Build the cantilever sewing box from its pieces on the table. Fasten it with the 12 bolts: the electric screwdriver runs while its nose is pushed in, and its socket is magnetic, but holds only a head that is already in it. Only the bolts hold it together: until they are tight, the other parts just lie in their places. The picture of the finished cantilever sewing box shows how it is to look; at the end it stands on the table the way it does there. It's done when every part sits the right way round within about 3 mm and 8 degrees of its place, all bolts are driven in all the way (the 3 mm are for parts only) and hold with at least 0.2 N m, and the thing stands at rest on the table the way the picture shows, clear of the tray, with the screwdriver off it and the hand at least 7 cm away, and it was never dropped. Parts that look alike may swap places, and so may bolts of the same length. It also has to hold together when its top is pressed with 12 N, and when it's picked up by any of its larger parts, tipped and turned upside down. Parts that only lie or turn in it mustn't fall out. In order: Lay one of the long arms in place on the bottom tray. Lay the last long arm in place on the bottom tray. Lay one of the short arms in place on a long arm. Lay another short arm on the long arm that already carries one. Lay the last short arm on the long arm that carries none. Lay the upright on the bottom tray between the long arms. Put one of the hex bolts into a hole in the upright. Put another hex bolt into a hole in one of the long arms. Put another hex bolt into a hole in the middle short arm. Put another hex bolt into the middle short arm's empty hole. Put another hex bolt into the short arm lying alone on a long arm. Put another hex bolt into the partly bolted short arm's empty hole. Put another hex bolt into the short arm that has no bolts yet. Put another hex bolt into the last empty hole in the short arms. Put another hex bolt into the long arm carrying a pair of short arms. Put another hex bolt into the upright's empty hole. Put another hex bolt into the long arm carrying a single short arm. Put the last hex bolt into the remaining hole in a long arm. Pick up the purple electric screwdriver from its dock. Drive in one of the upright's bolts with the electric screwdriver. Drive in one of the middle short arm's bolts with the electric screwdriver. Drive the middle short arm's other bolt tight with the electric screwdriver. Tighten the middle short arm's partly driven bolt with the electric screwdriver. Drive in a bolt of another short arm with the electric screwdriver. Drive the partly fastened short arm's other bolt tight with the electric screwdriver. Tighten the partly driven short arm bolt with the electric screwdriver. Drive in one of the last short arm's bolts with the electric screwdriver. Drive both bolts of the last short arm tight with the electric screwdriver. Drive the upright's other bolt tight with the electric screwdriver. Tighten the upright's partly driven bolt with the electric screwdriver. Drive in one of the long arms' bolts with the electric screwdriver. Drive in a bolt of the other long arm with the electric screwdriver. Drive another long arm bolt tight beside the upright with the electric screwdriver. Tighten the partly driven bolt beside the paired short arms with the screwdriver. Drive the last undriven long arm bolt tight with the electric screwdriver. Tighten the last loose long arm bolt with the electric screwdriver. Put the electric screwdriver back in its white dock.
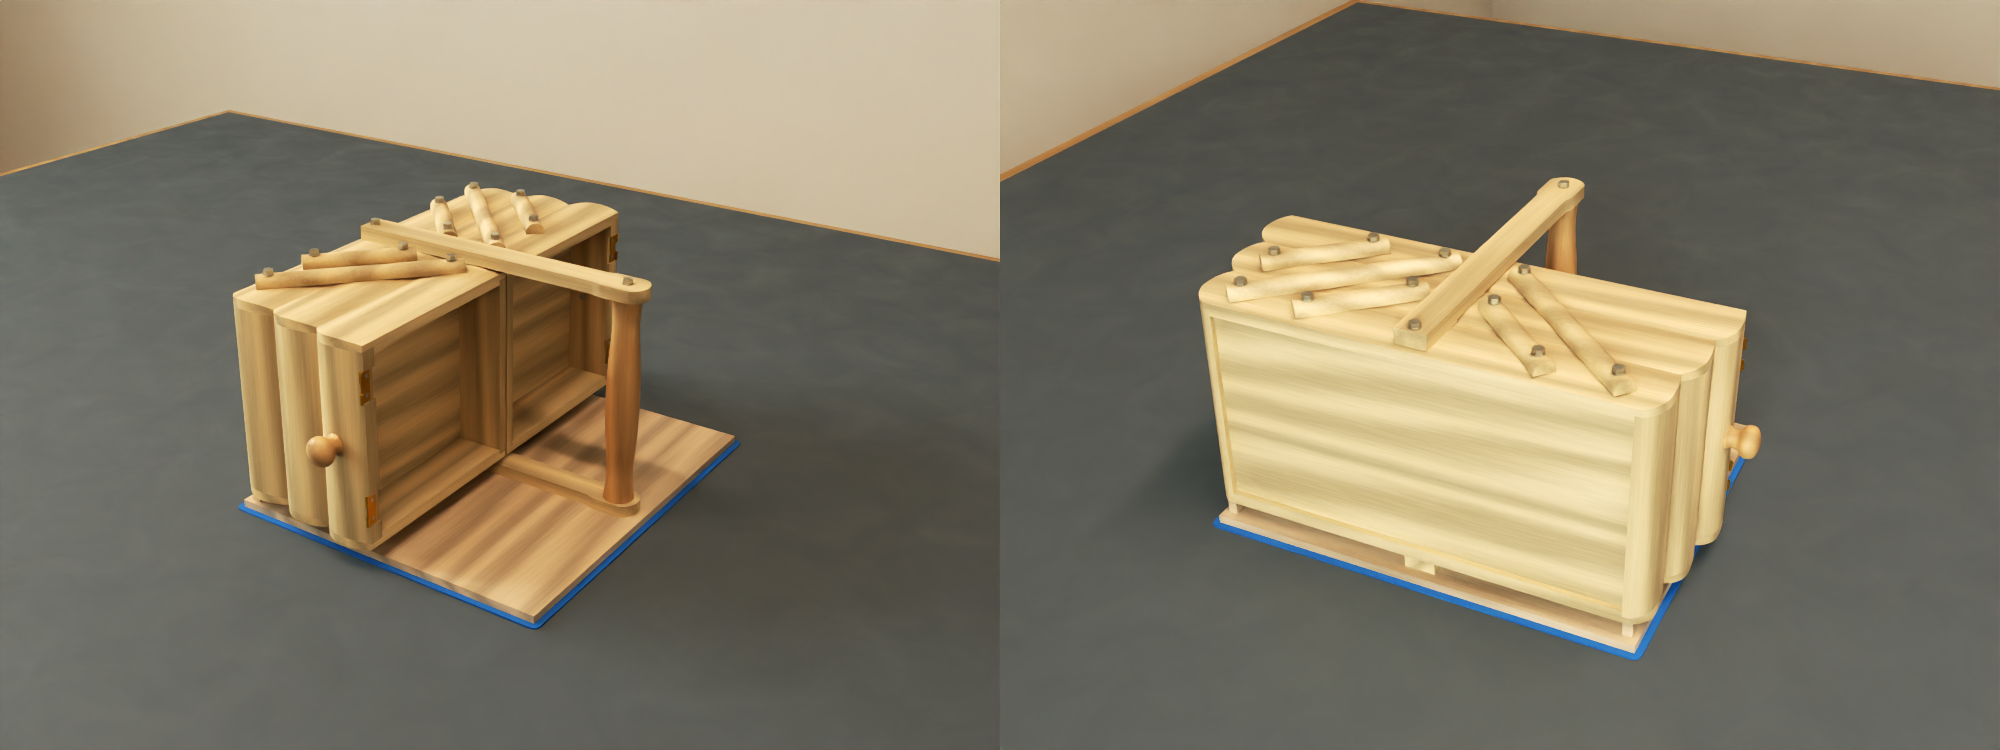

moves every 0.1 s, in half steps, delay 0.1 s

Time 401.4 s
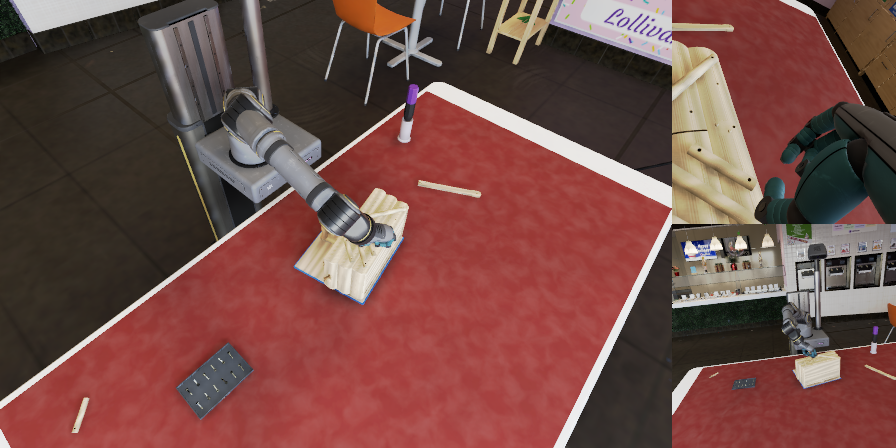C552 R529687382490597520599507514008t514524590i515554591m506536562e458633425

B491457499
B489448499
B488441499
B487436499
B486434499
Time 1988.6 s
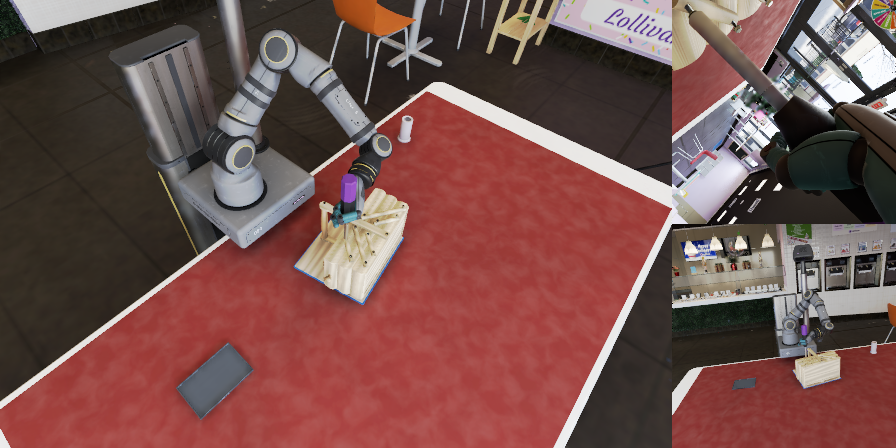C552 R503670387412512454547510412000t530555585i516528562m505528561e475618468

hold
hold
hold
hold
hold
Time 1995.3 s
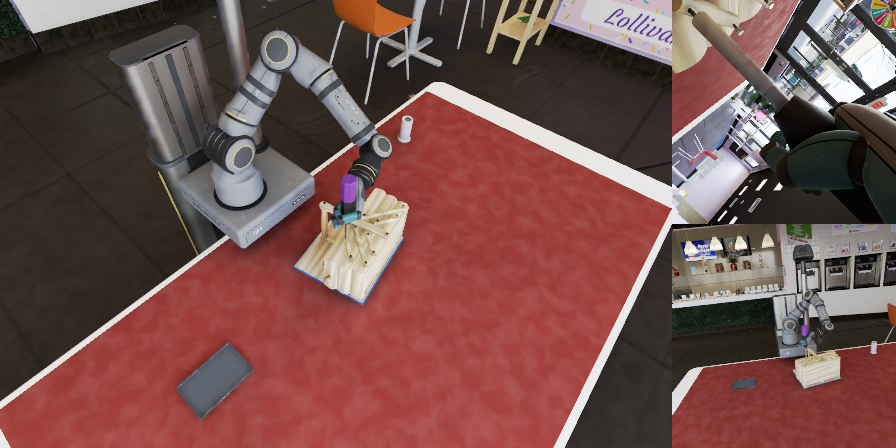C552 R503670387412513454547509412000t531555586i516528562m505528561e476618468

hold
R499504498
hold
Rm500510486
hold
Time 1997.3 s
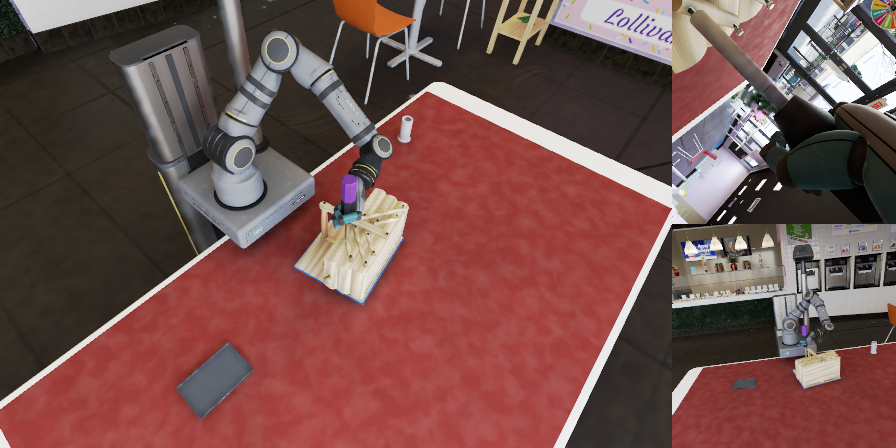C552 R503670387412512454547509412000t531555586i516528562m505528561e476618468

hold
R499498498500500500500
hold
hold
hold
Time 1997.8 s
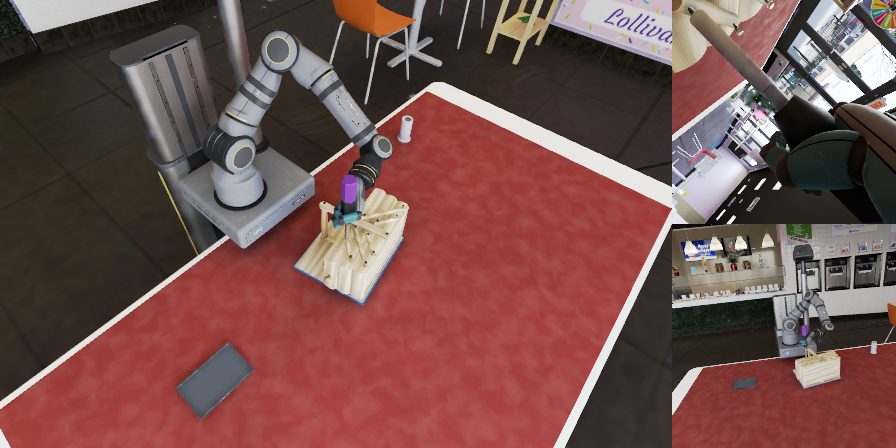C552 R503670387412512454547509412000t531555586i516528562m505528561e476618468

hold
hold
Rm499510486
hold
hold
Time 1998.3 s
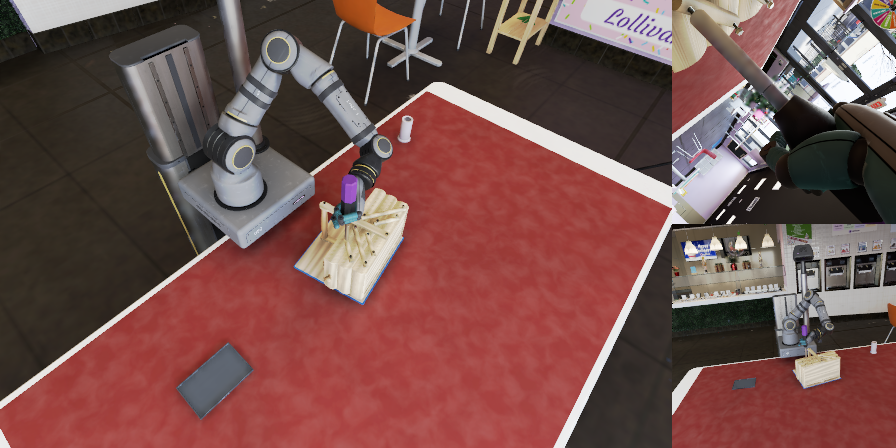C552 R503670387412512454547509412000t531555586i516528562m505528561e476618468

hold
Rm500510486
hold
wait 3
Ri502508481m501510486
hold
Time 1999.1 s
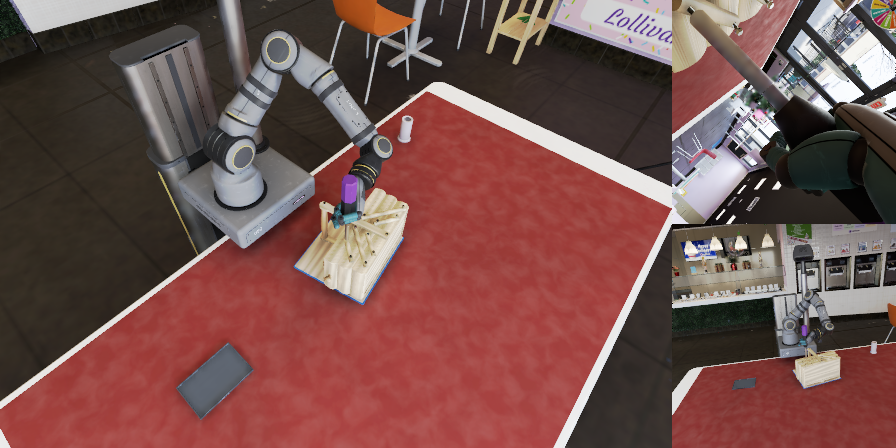C552 R503670387412512454547509412000t531555586i516528562m504528561e476618468

hold
hold
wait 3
Rm500510486
hold
hold
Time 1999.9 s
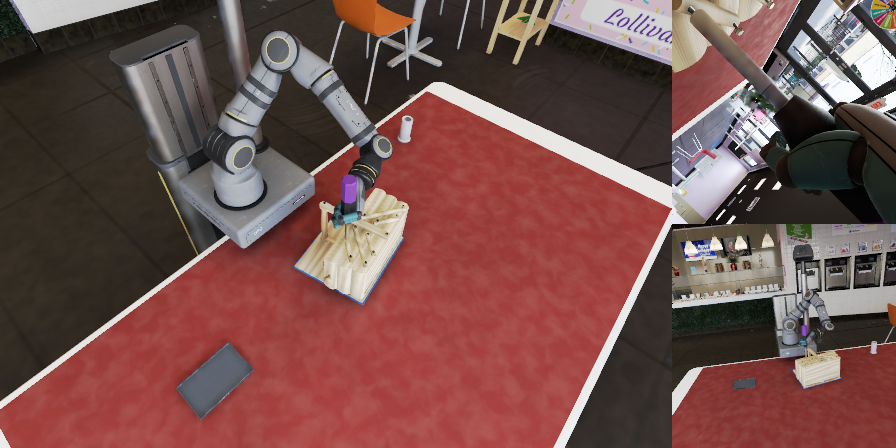C552 R503670387412512454547509412000t531555586i516528562m505528561e476618468

hold
hold
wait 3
Rt497506495
Rm499510486
hold
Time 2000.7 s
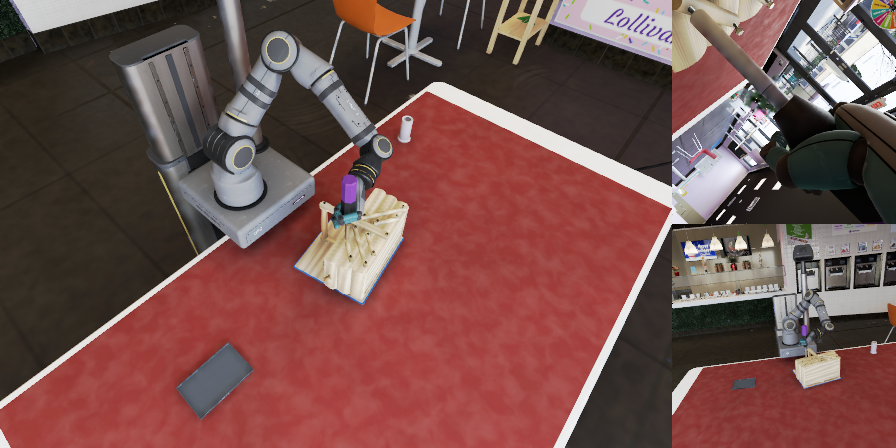C552 R503670387412512454547509412000t531555585i516528562m505528561e476618468

hold
Rt497506497
hold
Rm500510486
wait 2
Rt498506497
hold
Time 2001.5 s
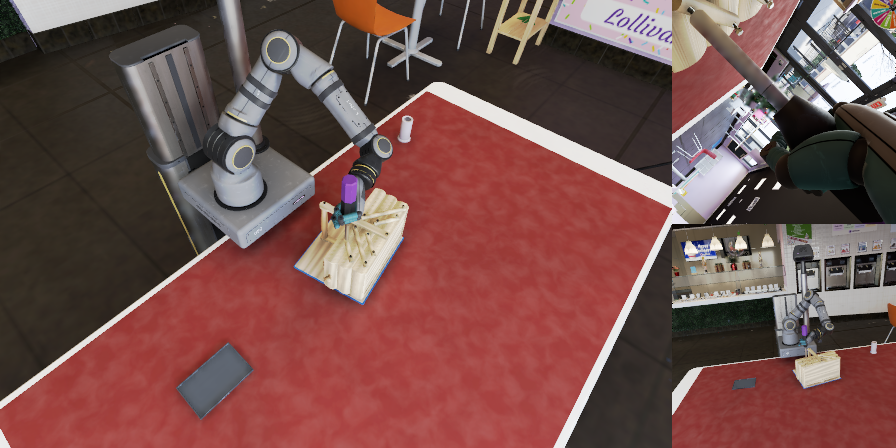C552 R503670387412512454547509412000t531555585i516528562m504528561e476618468

Rm501510486
hold
hold
R499500498
R499502498
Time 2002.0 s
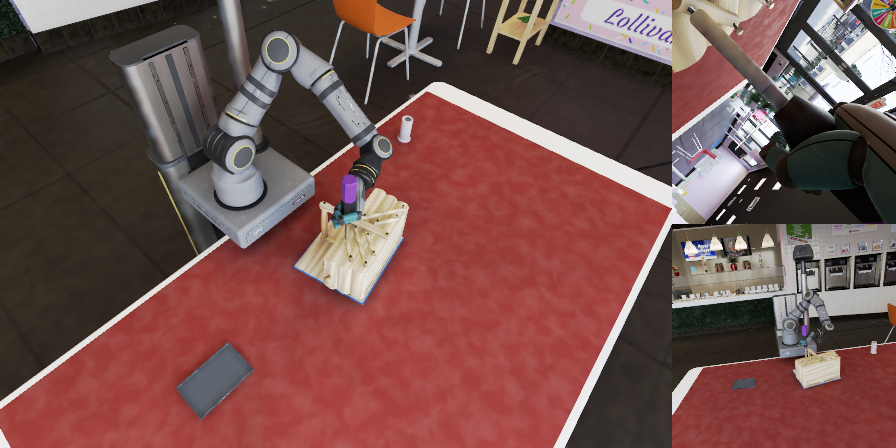C552 R503670387412512454547509412000t531554586i516528562m505528561e476618468

R497506497
R497508497m500510486
R497510497
Ri501508481
hold
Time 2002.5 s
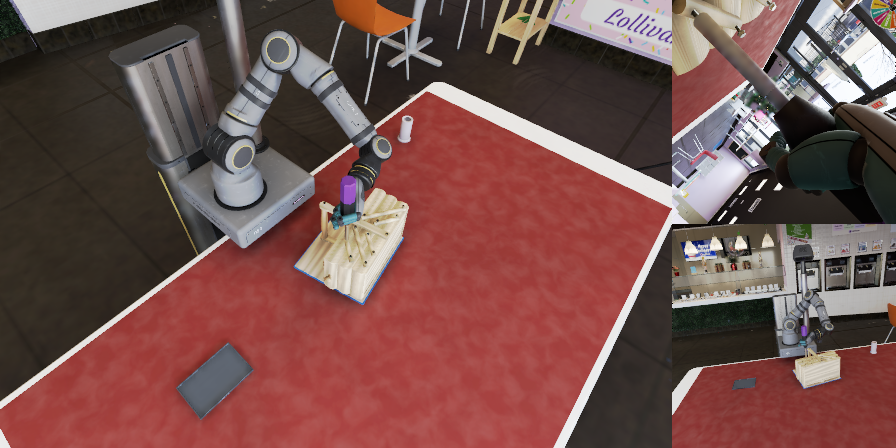C552 R503671387412513454547509412000t531554586i516528562m505528561e476618468

hold
hold
Rm500510486
R499504496
hold
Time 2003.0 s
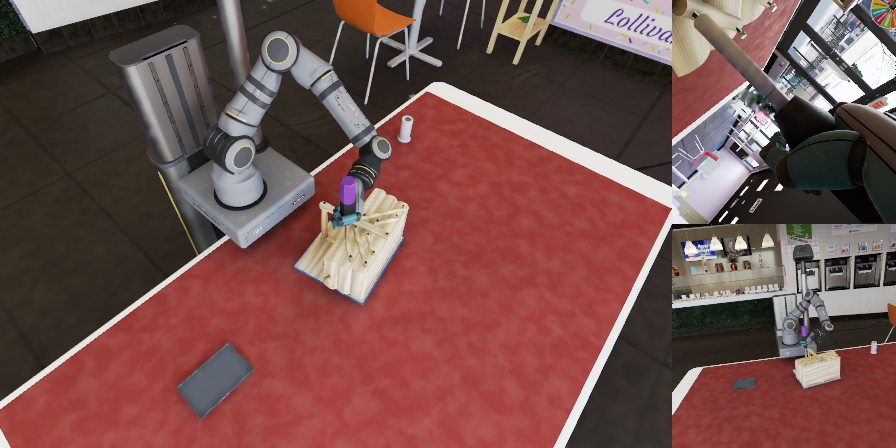C552 R503671387412513454547509412000t531555586i516528562m505528561e476618468

hold
Rt498507496
hold
hold
hold
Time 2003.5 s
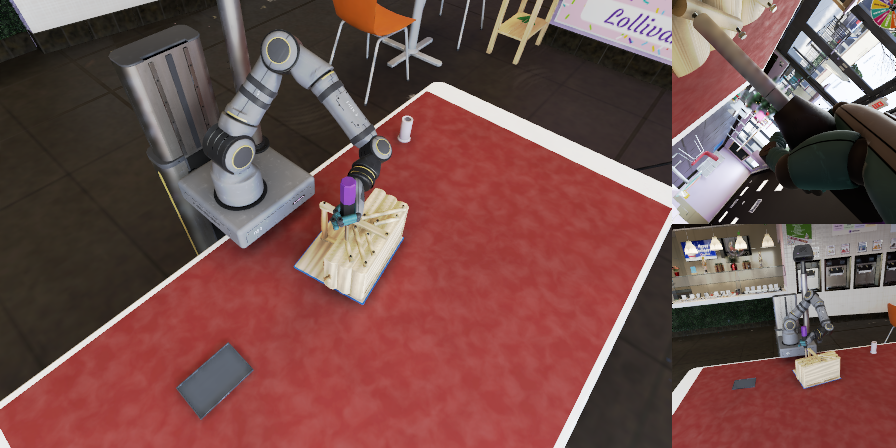C552 R503671387412513454547509412000t531554586i516528562m505528561e476619468

hold
hold
hold
Rt497508495
Ri502508481
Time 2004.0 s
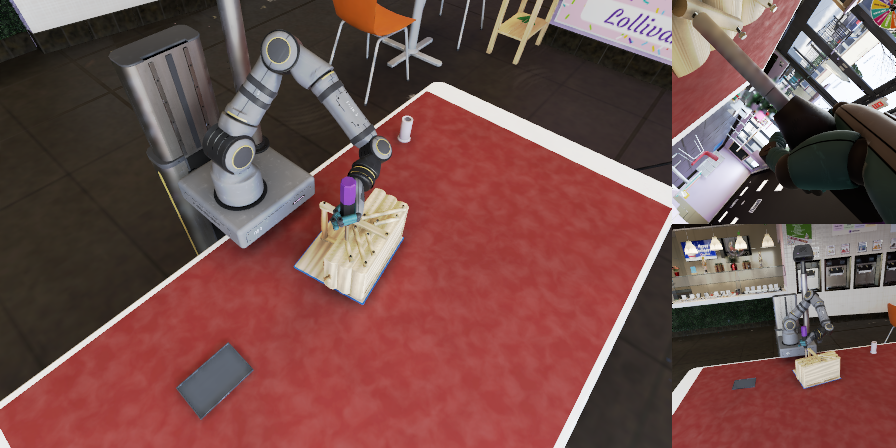C552 R503671387412513454547509412000t531554586i516528562m505528561e476619468

hold
hold
hold
hold
R499502498
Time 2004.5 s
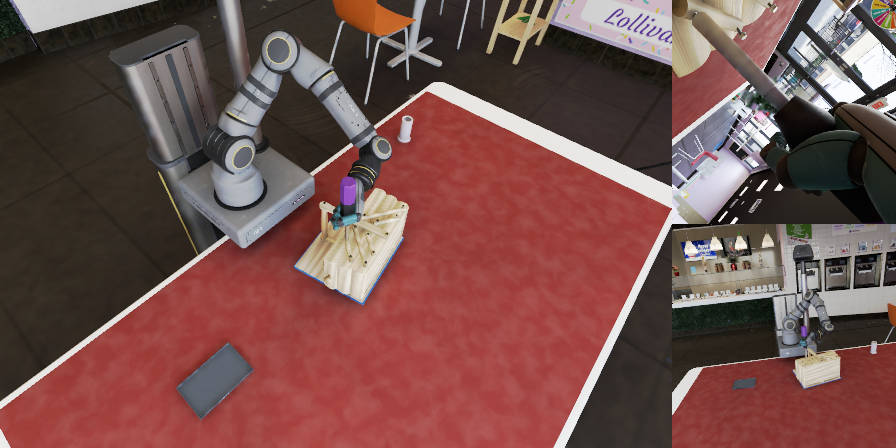C552 R503671387412513454547509412000t531555586i516528562m505528561e476619468

hold
hold
hold
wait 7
Rt498508495
hold
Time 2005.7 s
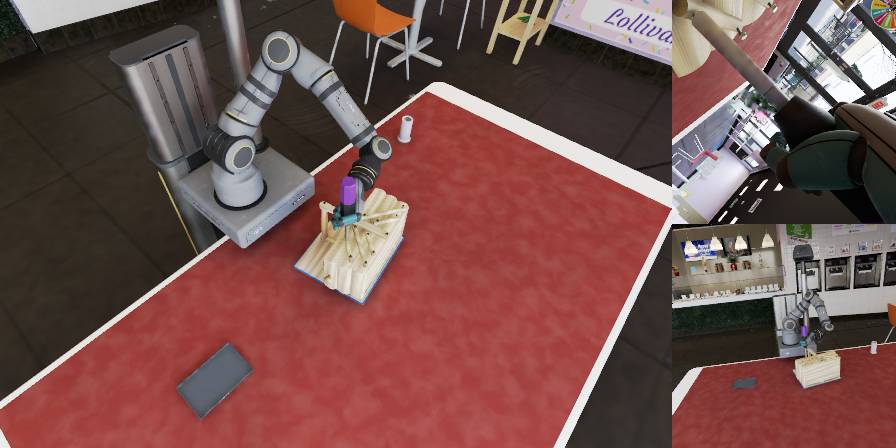C552 R503671387412513454547509412000t531555586i516528562m505528561e476619468

hold
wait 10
R500502498
R502498499
R502496499
R502496499
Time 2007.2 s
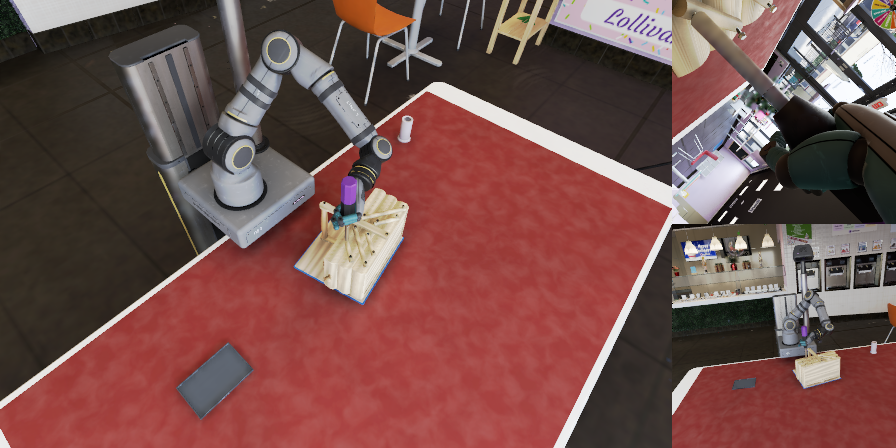C552 R503671387412513454547509412000t531555586i516528562m505528561e476619468

R502496499
hold
R500494500
hold
R499492498
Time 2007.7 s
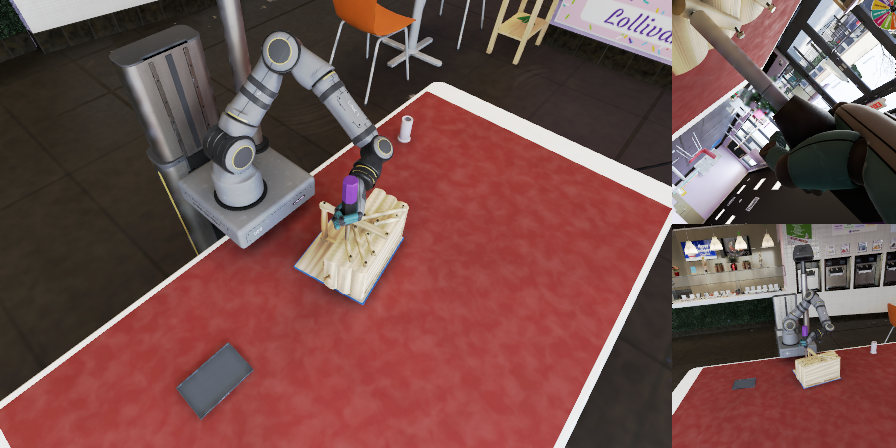C552 R503671388412511454547509412000t531555586i516528562m505528561e476619468

R499488498
R506484493
R514480485
R529484472
R540490460
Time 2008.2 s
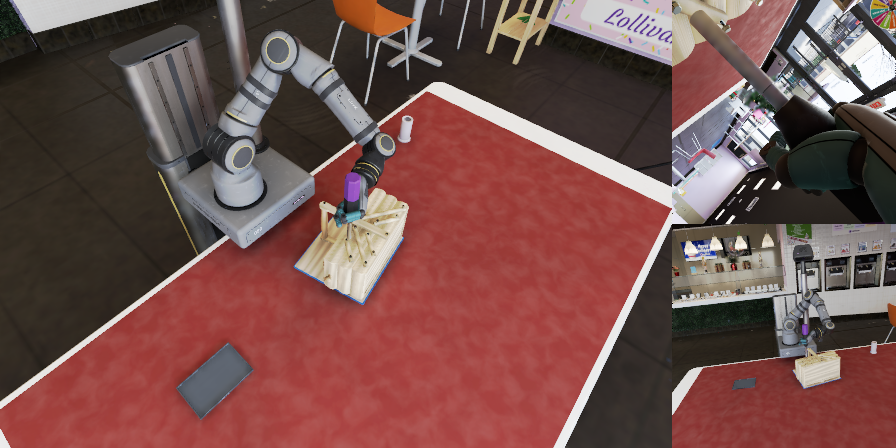C552 R505668386412511454547509412000t531555586i516528562m505528561e476618468

R545496459
R539496464
R524496477
R511498488t497507495
hold
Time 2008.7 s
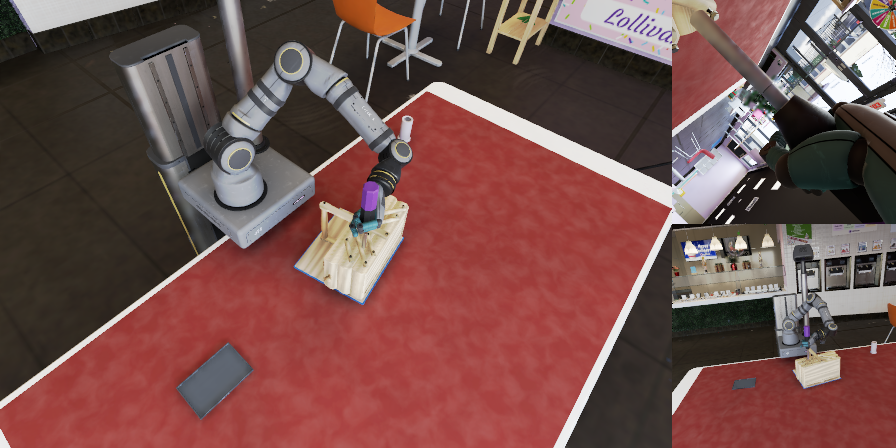C552 R513667379412511455546509412000t531555586i516528562m505528561e484623464

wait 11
Rt497506497
hold
hold
hold
Ri501508481
hold
hold
hold
hold
hold
hold
hold
hold
hold
Rm499510486
hold
hold
hold
Rm500510486
hold
Rm501510486
hold
Rt498506496
Ri502508481
hold
hold
hold
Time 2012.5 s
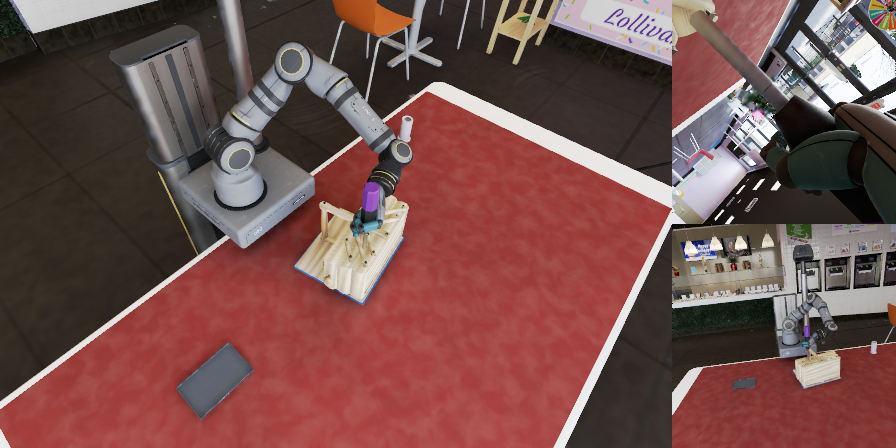C552 R513667379412511454547509412000t531555585i516528562m505528561e484623464

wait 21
R499498498
R485498492
R470498487
R455500481m499510486
R449502480500500498500
R455504481
R468506486
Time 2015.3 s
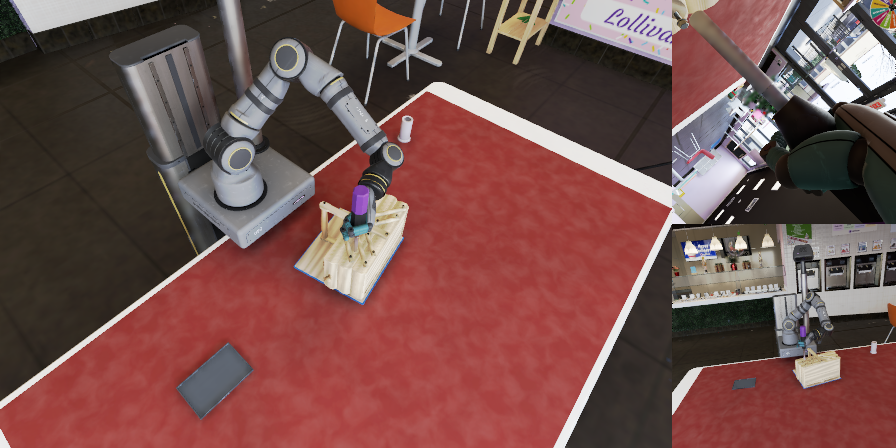C552 R507667376412511454547509412000t531555585i516528562m504528561e481620464

R484506490
R493508494m500510486
R499508498
R500508498m501510486
hold
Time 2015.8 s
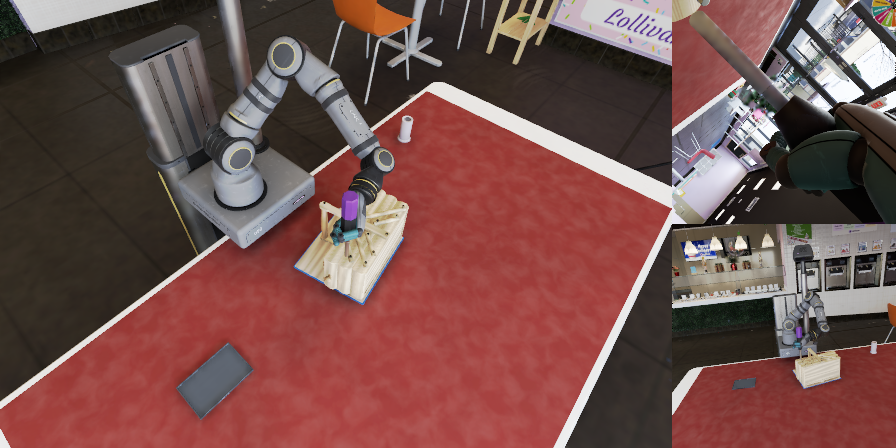C552 R503669375412511454547509412000t531555585i516528562m504528561e480620464

R503500497
hold
R502498499
R502498499
R502498499
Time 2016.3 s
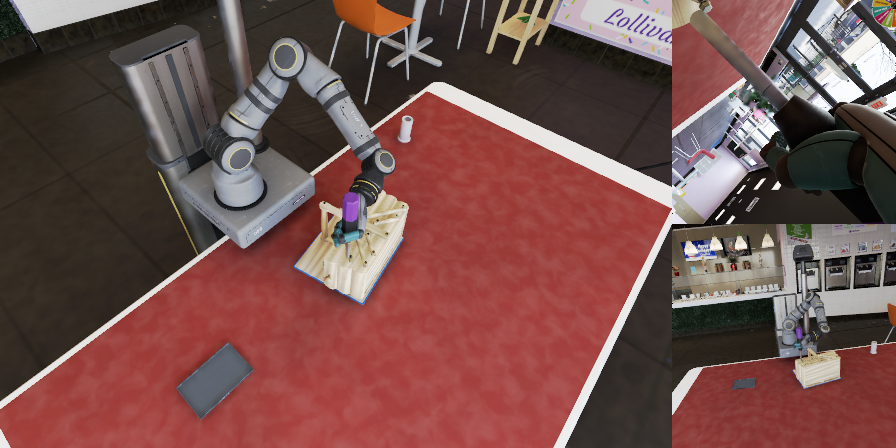C552 R503670374412512454547509412000t531555585i516528562m505528561e481620464

hold
Rt498507496
hold
R497496497
R497494497
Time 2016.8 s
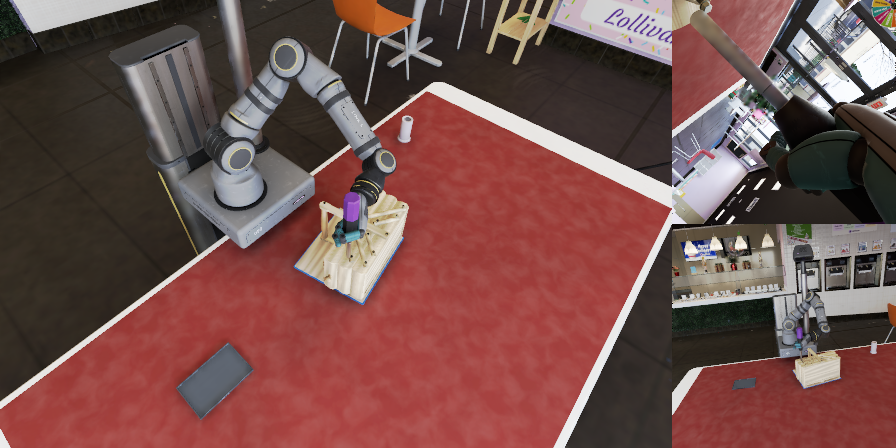C552 R504670374412512454547509412000t531555586i516528562m505528561e481620464

R499490498
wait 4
Rm500510486
hold
hold
hold
Rt497507496
R502496500
R513492505
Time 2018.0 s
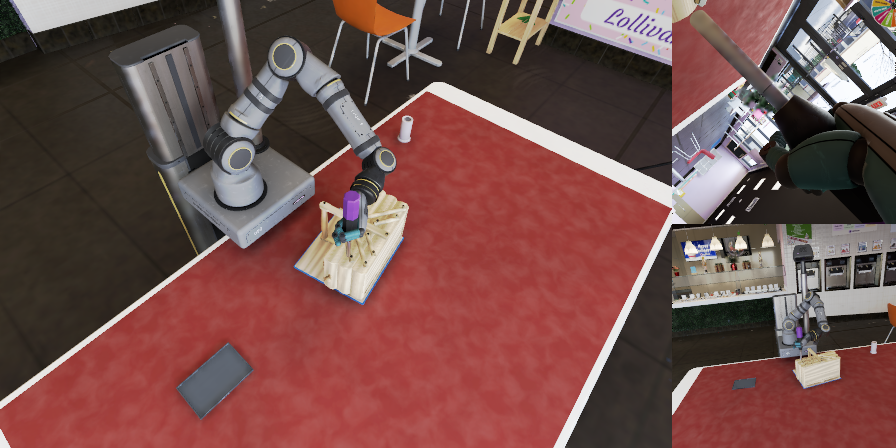C552 R504668374412512454547509412000t531555586i516528562m505528561e481620464

R528488511
R542490514
R550494516
R543498516i501508481
R532498512m499510486
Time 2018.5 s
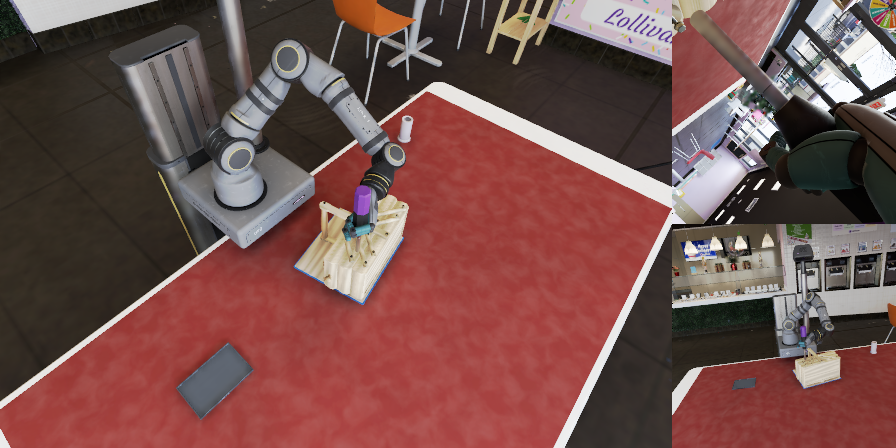C552 R510667377412512454547509412000t531555586i516528562m505528561e483622463

R517498506
R506498501
hold
hold
Rm500510486
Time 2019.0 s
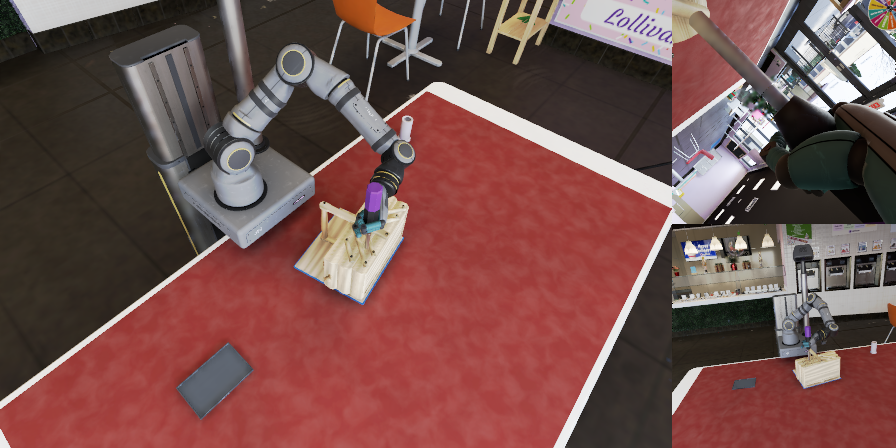C552 R515667379412511454547509412000t531555586i516528562m504528561e485623463

hold
Rm501510486
hold
hold
Rt497507495
hold
hold
hold
hold
Rt498507496
hold
hold
Ri502508481
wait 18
Rm499510486
hold
hold
hold
hold
Rm500510486
hold
Rm501510486
hold
hold
hold
hold
R499498498
R489498493
R477498486
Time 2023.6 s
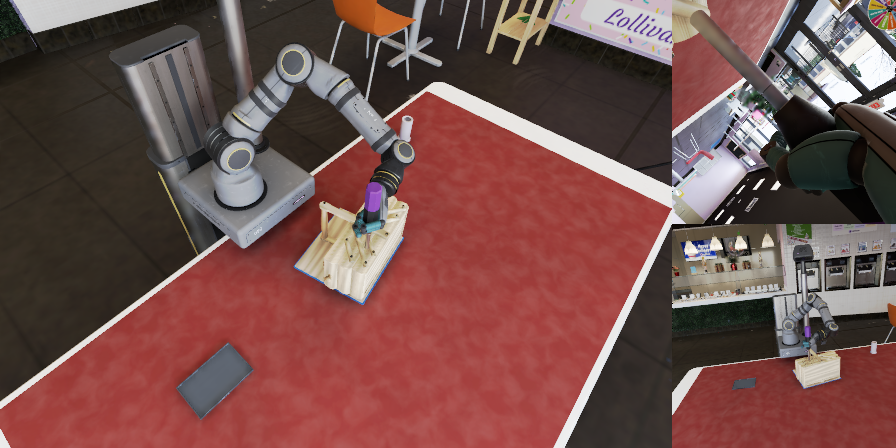C552 R515667379412511454547509412000t531555585i516528562m505528561e485623463

R464500479
R457500475
R462500479
R471502483
R484504490i501508481
